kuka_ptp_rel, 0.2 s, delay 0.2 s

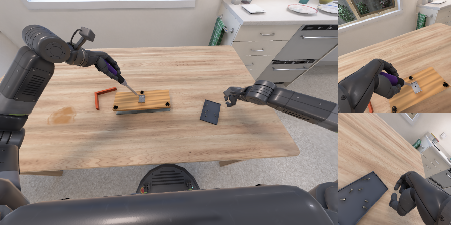R joints 70 75 -83 116 44 -57 62, 469 -345 57, 0 0 -100, 99 -11 0, 1, tips 18 35 107, 18 59 107, 6 43 74, -10 40 66, -22 39 59. L joints 62 49 -38 108 66 -81 51, 528 201 221, -5 -40 -92, -100 0 6, 22, tips 15 -28 124, 23 -63 124, 6 -67 124, -11 -43 56, -22 -42 51. Torso joints 244. Base. Head -3 53. Camera 107 -5 558, 53 -4 -85, -6 -100 0

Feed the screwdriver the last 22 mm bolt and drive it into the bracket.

R: GRIP(0.6)
L: GRIP(7.3)
L: SET_thumb({thumb_x -1.1, thumb_y -0.1, thumb_z 0.0})
